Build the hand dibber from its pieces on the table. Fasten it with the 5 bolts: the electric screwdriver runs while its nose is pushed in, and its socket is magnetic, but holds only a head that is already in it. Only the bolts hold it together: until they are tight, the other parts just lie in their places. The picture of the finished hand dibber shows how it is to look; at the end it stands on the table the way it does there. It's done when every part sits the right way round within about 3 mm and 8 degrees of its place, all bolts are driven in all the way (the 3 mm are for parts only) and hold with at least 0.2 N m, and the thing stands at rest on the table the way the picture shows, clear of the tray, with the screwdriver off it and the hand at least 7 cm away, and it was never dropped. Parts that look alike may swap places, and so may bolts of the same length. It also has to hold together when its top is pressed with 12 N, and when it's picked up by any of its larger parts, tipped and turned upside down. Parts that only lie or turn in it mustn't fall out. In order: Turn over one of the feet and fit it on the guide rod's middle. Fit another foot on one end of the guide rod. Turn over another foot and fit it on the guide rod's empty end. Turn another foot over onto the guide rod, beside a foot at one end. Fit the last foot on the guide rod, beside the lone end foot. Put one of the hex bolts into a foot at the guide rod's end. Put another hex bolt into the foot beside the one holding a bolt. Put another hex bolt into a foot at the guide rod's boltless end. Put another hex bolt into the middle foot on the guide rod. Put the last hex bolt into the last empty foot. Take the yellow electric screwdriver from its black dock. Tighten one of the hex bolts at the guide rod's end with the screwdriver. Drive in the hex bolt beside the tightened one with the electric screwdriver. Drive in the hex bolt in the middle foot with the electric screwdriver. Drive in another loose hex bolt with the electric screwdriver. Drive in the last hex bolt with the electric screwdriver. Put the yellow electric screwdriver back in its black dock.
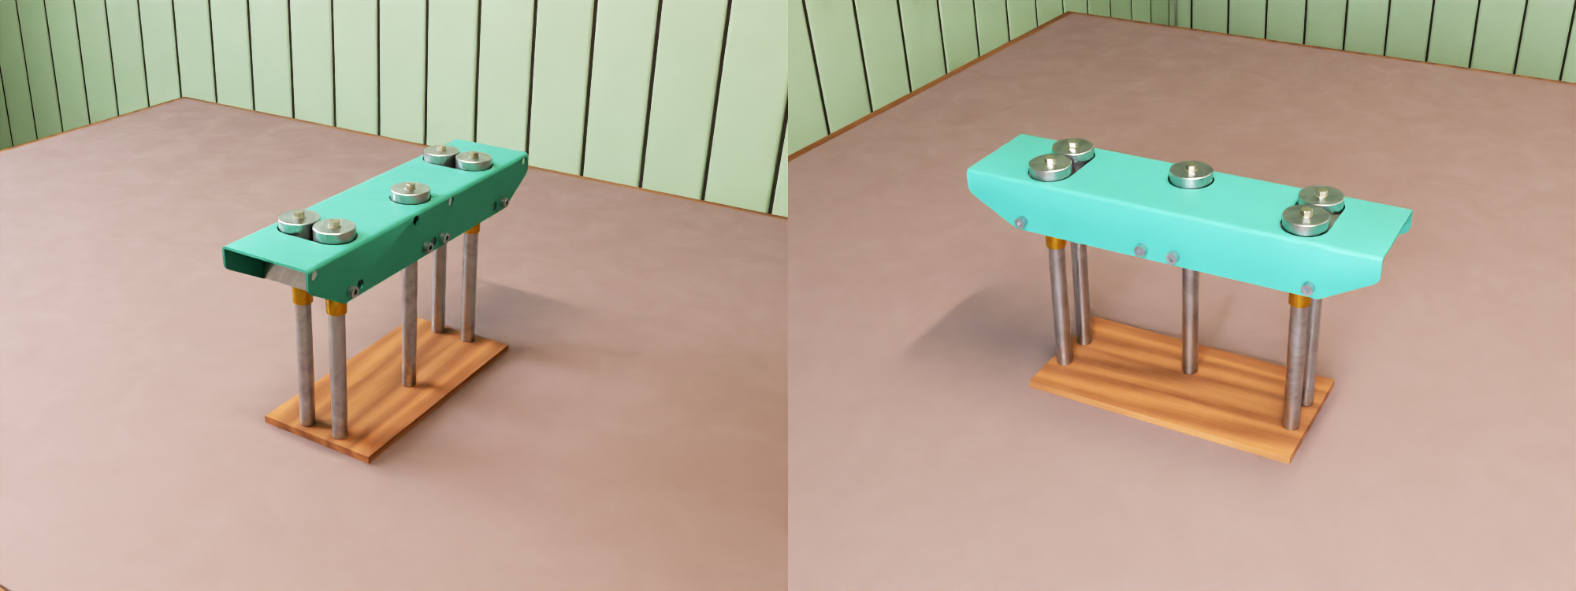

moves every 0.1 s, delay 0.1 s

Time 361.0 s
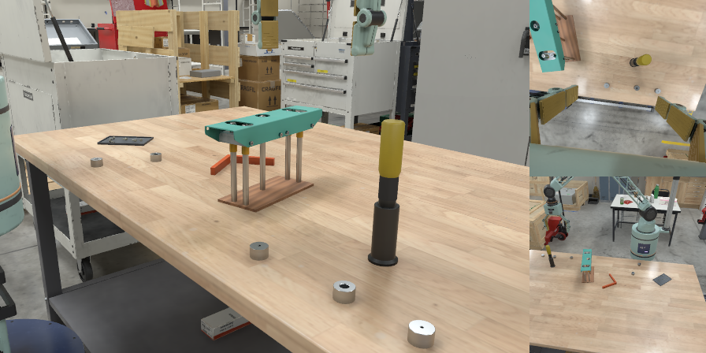C517 R518511437500600500563500422176e427368484

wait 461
B500499501
B500494504
B500486510
B500477517
B499468523
B499459529
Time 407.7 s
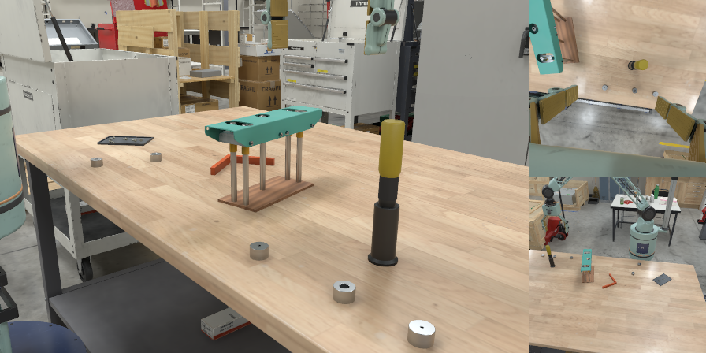C517 R523511438500600500565500424176e431368483

B498451534
B496445538
B494440542
B492436545
B490433548
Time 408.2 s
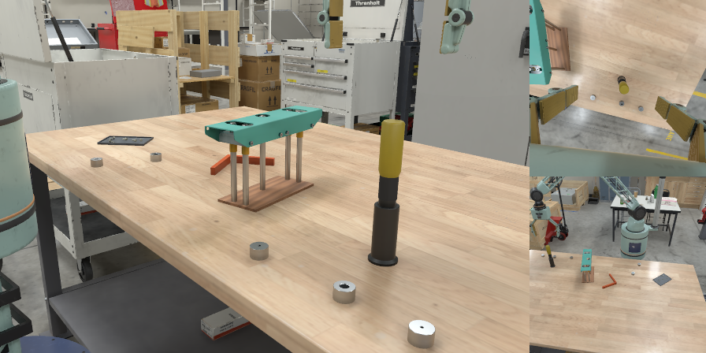C517 R549511443500600500574500433176e452368476

B487432549
B484432549
B482433548
B480436547
B479441545
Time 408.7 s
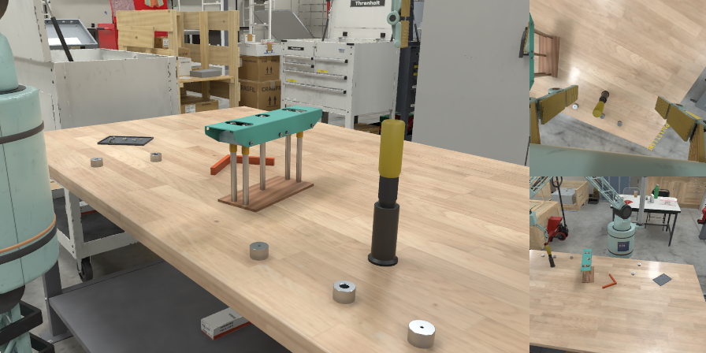C517 R580511453500600500585500447176e479368468

B479446542
B480451537
B481458533
B483466527
B486474522
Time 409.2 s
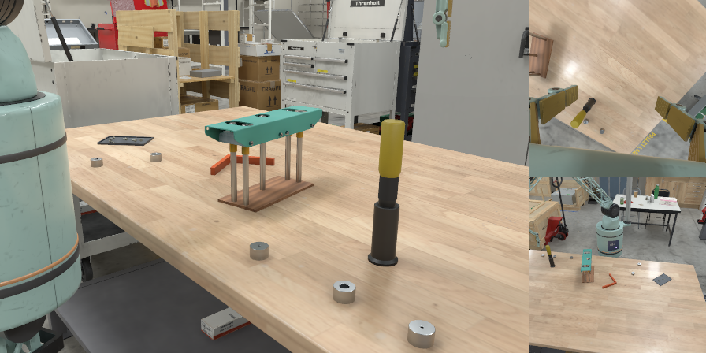C517 R600511461500600500592500460176e497368461

B490481515
B494489509
hold
hold
hold
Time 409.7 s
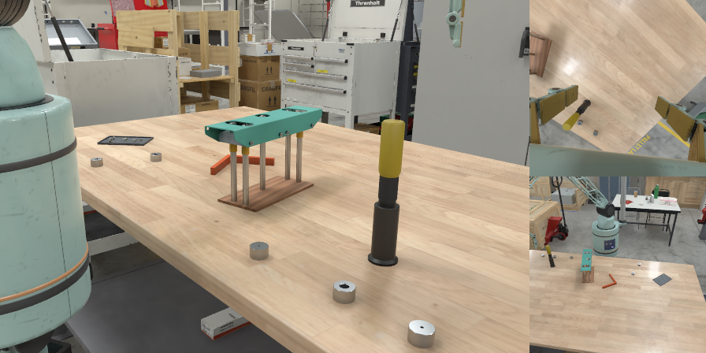C517 R605511464500600500593500464176e503368459

hold
hold
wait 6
R500501500
R500504500
R500511500e500511500
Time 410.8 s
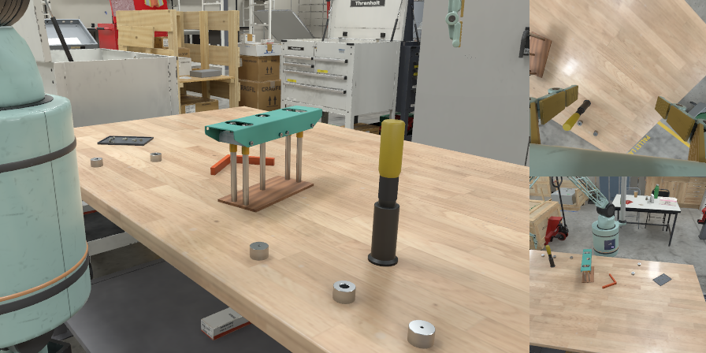C517 R605511464500600500593500464176e503368459

R500518500e499519500
R500524500e499526500
R500526500e499528500
R500531500e499532500
R500535500e498537500
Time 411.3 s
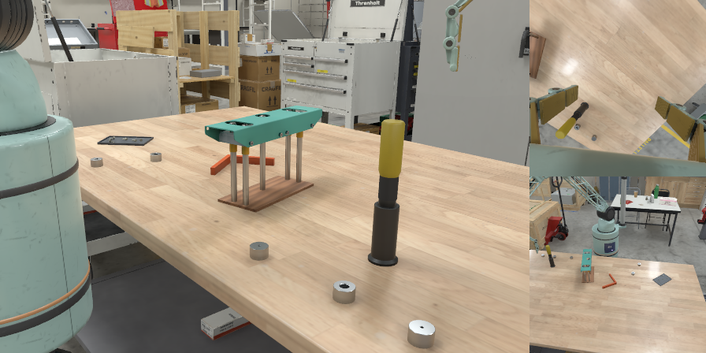C517 R605523464500600500593500464176e503377459

R500535500e496540500
R499534500e494542500
R500532500e492543499
R500529500e490543499
R500524500e488540499
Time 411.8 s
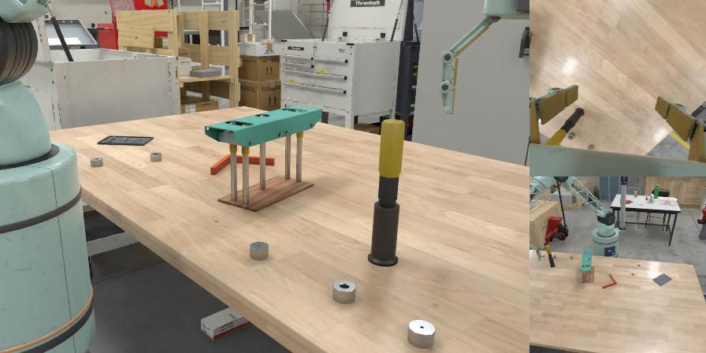C517 R605541464499600500593501464176e506392459

R499519500e487536499
R500512500e488529499
R500505500e489521499
Re491514499
hold
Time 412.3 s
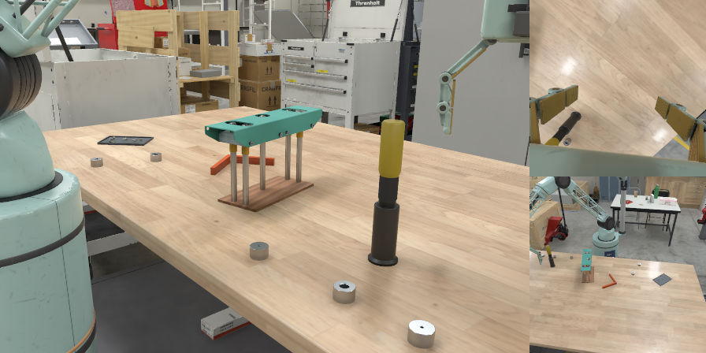C517 R605548464500600500593500464176e504403459

hold
hold
hold
R500502500
hold
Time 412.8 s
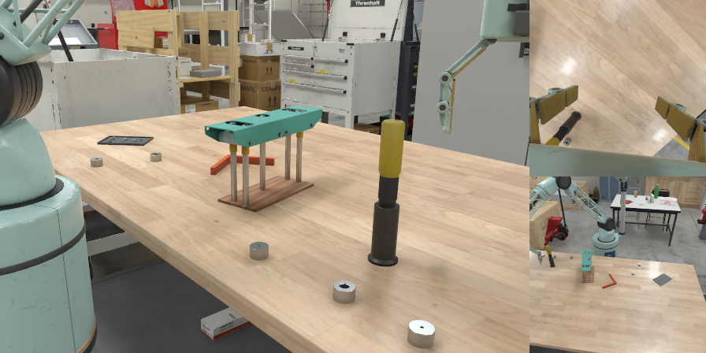C517 R605548464500600500593500464176e503405459

hold
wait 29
R500495500500500500460
R499486499500500500460
R496474497501499500460
R491462493503498499460
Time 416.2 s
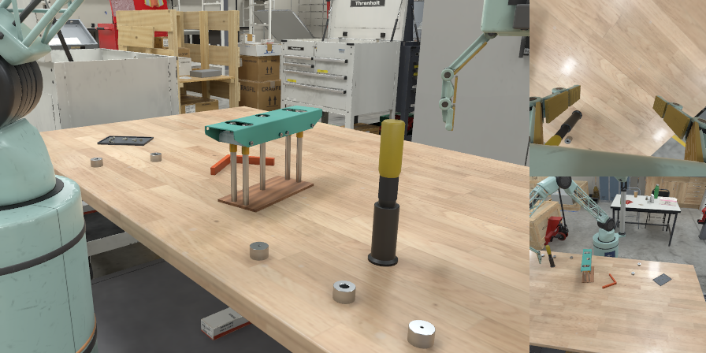C517 R605544464500600500593500464161e502404459

R483457487505497498460
R474458479508495498460
R467468473511493498460
R461477468513491498460
R458487466514491498460
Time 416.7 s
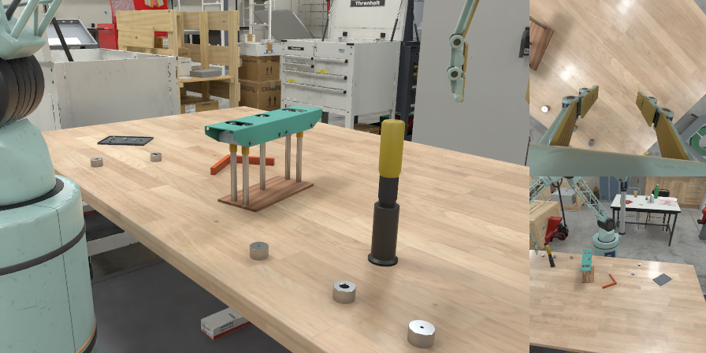C517 R592525455505599513596499473089e485390450

R457496465515491499500
R456503464515491500500
R457509464515490500500
R458514465514490501500
R459519465514490502500
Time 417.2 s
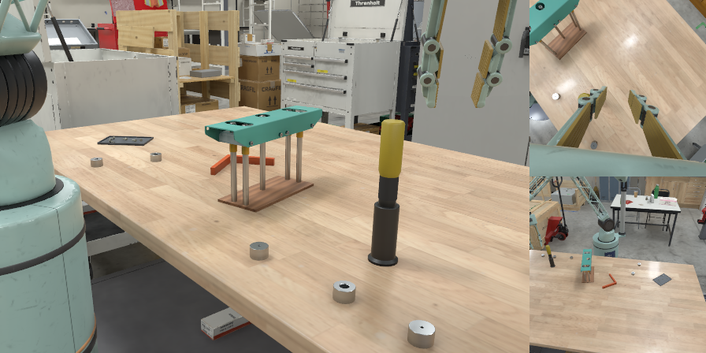C517 R570525437506592539599498490056e470382433

R460523466514491502500
R461527467513491502500
R463530469512491503500
R464534470512491503500
R466538471512491503500
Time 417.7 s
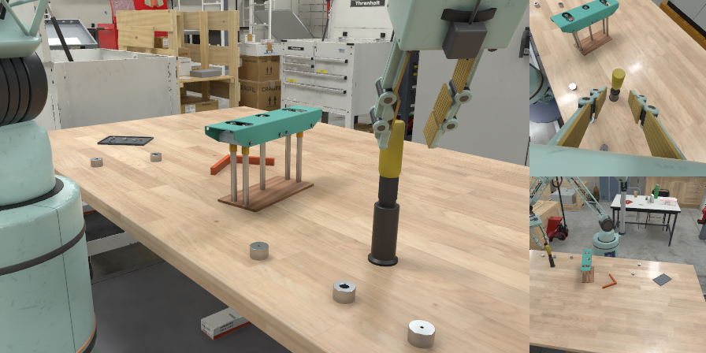C517 R549537420499580560600498505056e472388412

R468541474510492504500
R472544477509493504500
R475547480508493503500
R479550482506494503500
R483549487504495502500
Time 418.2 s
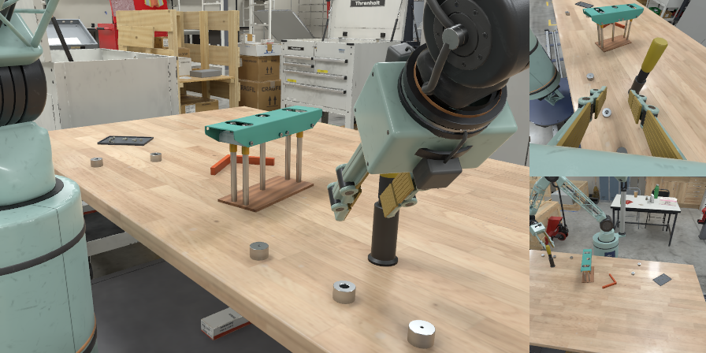C517 R534559408489567573599499517056e484406389

R489544491502497502500
R494535495500498501500
R497524497
R498515499
R500509500
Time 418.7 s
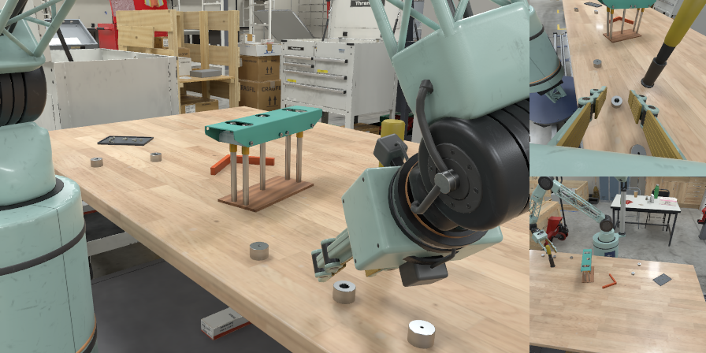C517 R530578404484563576598500521056e494423377

R500504500499500500500
hold
R500500500
hold
hold
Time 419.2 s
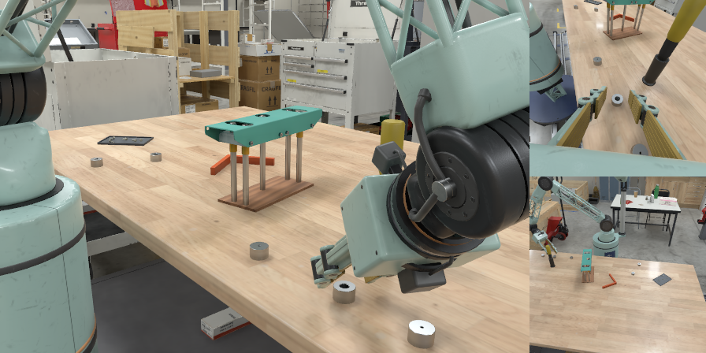C517 R530580404484564575598500521056e495424376

hold
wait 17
R500501500
R501503501
R501505501
R500506501
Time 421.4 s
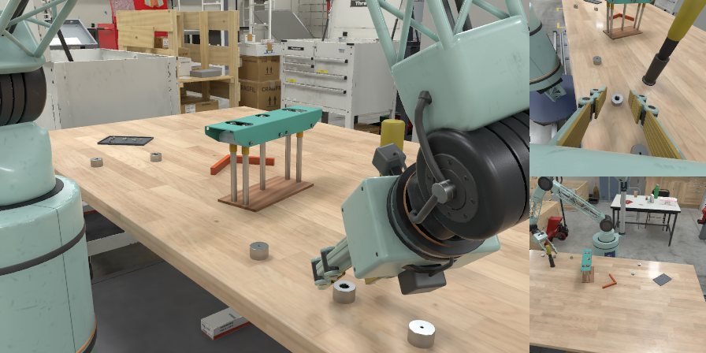C517 R530581404484564575598500521056e495424376

R500506500
R500506500
R500506500
R500506500
R500505500
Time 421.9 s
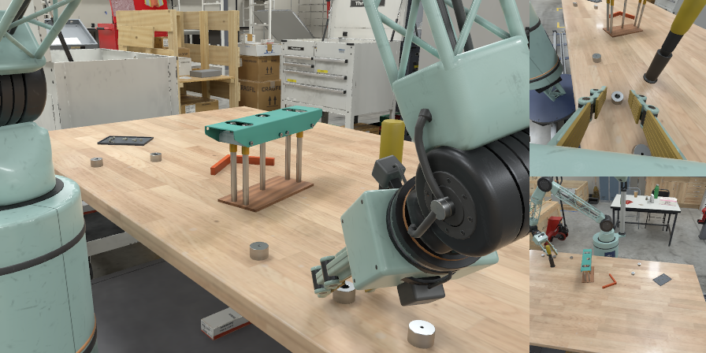C517 R530584405484564575598500521056e497426375

R500504500
R500503500
R500503500
hold
R500501500
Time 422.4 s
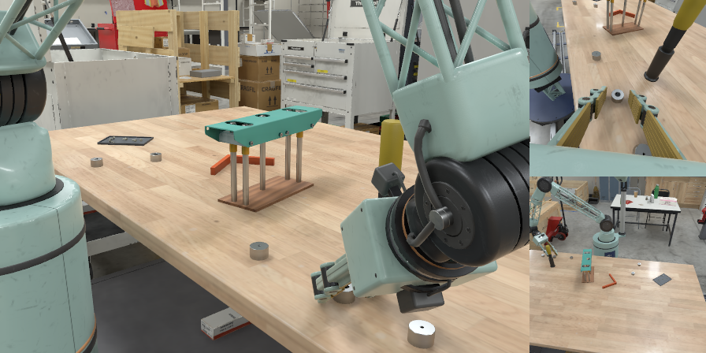C517 R530586405484564575598500521056e498428375

R500500500
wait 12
R500500500500500500460
R500500500500500500460
R500500500500501500460
R500500500500500500460
R499500500500500500465
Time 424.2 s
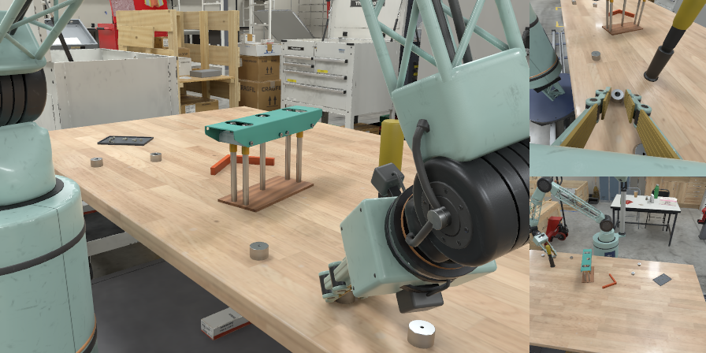C517 R530586405485564575598500520030e497428375

hold
hold
hold
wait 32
R500499500
R500490500
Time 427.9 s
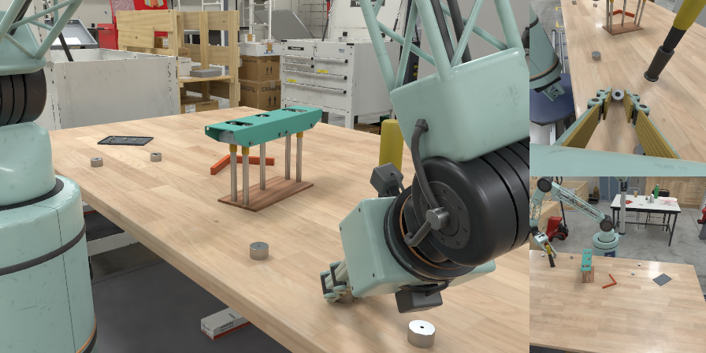C517 R530586405485564575598500520030e497427375

R500479500
R501464501499500500500
R502453502499500500500
R503446503498499500500
R504445504498499500500
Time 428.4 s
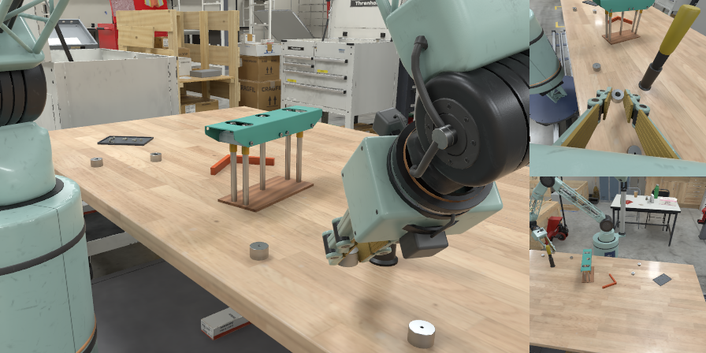C517 R530569405485566573598500520030e491417380

R506444506497499500500
R507445507496499499500
R510446509494499499500
R513447511492500498500
R516449516489499497500
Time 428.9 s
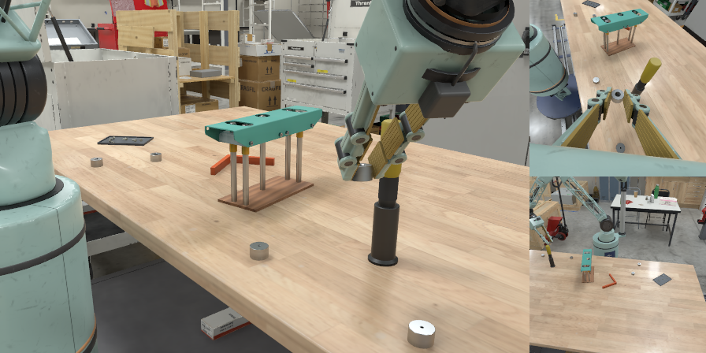C517 R534540408486574566598500521030e476396397

R519452519486499497500
R522459521483499496500
R524466522482500496500
R525475523482500495500
R525483523482499494500
